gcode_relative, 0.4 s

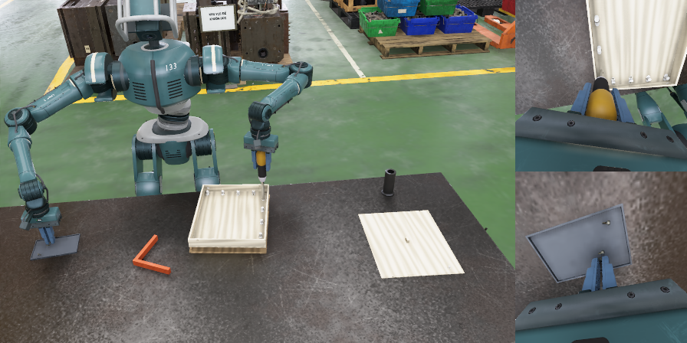R 483 -389 15, 0 -1 -100, 7 -100 1, 6. L 367 358 176, 2 -1 -100, -42 -91 0, 36. Base. Camera 1708 281 1035, -84 4 -55, 7 100 -4

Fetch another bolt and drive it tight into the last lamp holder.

T1 G91 G1 X3.2 Y5.2 Z1.0 A0.1 B-0.1 C-11.0 S5.5
T2 G91 G1 X0.1 Y0.1 Z0.2 A0.0 B0.0 C0.0 S0.2
